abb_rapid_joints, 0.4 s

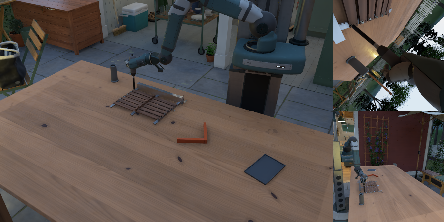R joints 87 62 102 -63 -90, 56 -676 167, -57 -81 -15, 82 -55 -12, 0, tips 35 62 104, 20 36 69, 6 35 71. Torso joints 711. Base. Camera 1469 41 880, -79 -28 -55, -32 95 -1
MoveAbsJ [87.4,62.0,102.4,-63.1,-90.4], vmax, fine, tool0;
g_MoveTo 0.0;
Set_thumb [34.7,62.2,103.6];
Set_index [19.8,36.2,69.2];
Set_middle [5.6,35.1,70.6];
Set_torso [710.5];
Set_base [0.0,0.0,0.0];

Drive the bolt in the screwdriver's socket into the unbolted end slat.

MoveAbsJ [87.4,61.7,102.6,-62.6,-89.9], vmax, fine, tool0;
Set_thumb [34.6,64.9,102.5];
Set_index [20.1,46.1,58.5];
Set_middle [5.7,42.1,53.7];
